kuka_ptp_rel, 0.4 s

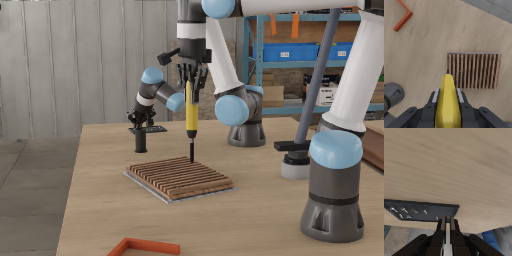R joints -33 21 143 194 113 31, 471 -637 45, 19 -58 -79, 94 33 -2, 6. L joints 22 -16 111 96 90 43, 362 155 298, 1 -1 -100, 36 -93 1, 29. Camera 569 1569 539, -14 -96 -23, -99 15 0

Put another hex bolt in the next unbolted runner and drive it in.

R: PTP_REL {A1 11.18, A2 -5.83, A3 -5.10, A4 -21.90, A5 5.93, A6 2.90}
R: GRIP(6.9)
L: GRIP(19.4)
